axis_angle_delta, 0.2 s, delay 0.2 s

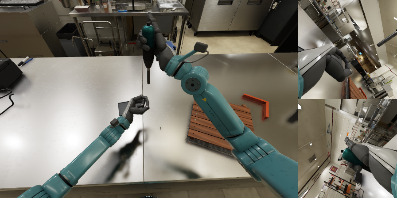R 517 53 450, -9 91 40, 99 10 -1, 0, tips 67 96 78, 20 29 80, 5 26 65. L 524 -5 159, 20 -96 19, -98 -21 0, 0, tips 18 -41 105, 19 -53 106, 7 -45 62. Base. Head 0 48. Camera 152 2 591, 67 0 -74, 0 -100 0

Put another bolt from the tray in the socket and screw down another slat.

right position: -0.1 -0.2 0.1; rotation: -0.96 -0.21 -0.20 0.2; thumb: -0.2 0.0 0.2; index: 0.1 0.0 -1.1; middle: 0.1 0.4 -0.5
left position: -0.1 -0.2 0.0; rotation: 0.63 -0.77 -0.05 0.1; gripper: 0.0; thumb: 0.0 -0.4 -0.3; index: 0.1 0.5 -0.3; middle: 0.0 0.0 0.0
base: -0.3 3.2 2.1
